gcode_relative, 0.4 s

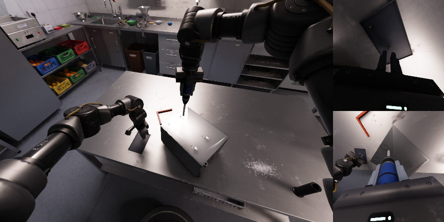R 605 -98 1144, 1 0 -100, 0 -100 0, 37. L 580 151 801, 0 0 -100, 84 54 0, 12. Base. Camera 131 0 1525, 68 0 -73, -1 -100 0

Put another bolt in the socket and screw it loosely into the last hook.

T1 G91 G1 X0.0 Y0.0 Z0.0 A0.0 B0.0 C0.0 S0.4
T2 G91 G1 X-0.7 Y-0.9 Z-14.6 A0.0 B0.1 C-0.5 S12.2
